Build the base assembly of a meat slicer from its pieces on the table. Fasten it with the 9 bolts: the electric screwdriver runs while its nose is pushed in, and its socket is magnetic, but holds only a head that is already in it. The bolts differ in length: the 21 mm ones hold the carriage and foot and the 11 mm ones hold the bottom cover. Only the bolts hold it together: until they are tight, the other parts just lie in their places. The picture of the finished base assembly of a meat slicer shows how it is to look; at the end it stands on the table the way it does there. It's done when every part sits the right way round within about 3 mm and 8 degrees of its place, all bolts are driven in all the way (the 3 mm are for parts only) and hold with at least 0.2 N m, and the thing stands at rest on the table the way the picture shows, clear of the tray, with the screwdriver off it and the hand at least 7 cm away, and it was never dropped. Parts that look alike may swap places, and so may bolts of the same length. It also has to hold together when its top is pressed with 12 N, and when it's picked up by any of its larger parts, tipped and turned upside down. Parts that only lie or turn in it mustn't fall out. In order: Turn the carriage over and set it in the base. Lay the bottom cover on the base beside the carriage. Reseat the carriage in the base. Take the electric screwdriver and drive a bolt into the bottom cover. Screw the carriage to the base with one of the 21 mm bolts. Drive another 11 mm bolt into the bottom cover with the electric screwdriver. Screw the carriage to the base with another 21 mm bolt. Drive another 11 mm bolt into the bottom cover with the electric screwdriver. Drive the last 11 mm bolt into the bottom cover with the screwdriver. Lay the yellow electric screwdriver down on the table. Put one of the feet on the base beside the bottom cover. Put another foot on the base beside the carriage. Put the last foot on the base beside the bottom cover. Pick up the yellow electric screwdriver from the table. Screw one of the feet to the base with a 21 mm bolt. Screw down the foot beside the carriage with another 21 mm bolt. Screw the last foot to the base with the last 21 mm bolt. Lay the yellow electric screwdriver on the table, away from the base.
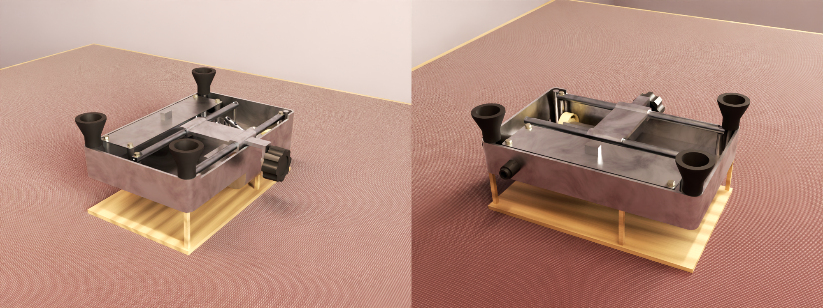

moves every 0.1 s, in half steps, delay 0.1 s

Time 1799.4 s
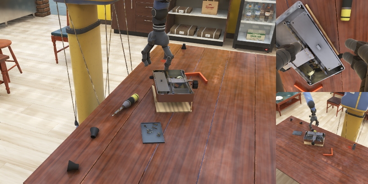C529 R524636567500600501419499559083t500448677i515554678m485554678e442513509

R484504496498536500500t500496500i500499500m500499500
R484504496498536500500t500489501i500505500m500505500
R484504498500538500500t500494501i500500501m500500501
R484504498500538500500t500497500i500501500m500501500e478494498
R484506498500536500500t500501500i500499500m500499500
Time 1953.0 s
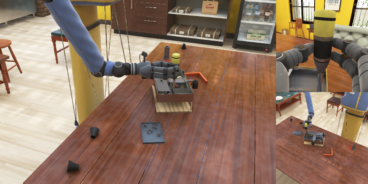C529 R543630543600500506506499400030t500474676i515527678m485527677e416533513

hold
R498502504
Rt500517494i500481493
Rm500482494
Ri500482494
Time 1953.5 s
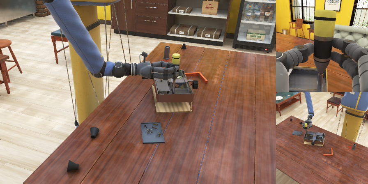C529 R543631543600500506506499400031t500474676i515527678m485527677e416533513

R498502504
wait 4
R498502504
hold
hold
hold
R498504504t500519493
hold
R498502504
hold
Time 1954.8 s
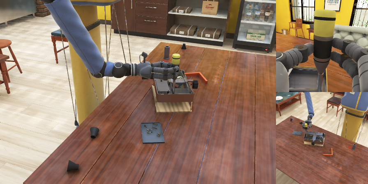C529 R543631543600500506506499400031t500474676i515527678m485527677e416534513

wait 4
Re313584566
hold
Rt500520492i500483495m500485496
hold
hold
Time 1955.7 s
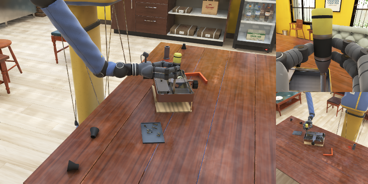C529 R544632546600499506506500400031t500474676i515527678m485529678e410538515

hold
R484494478m500482495
R484490478
R486488480
R490486486m500483495
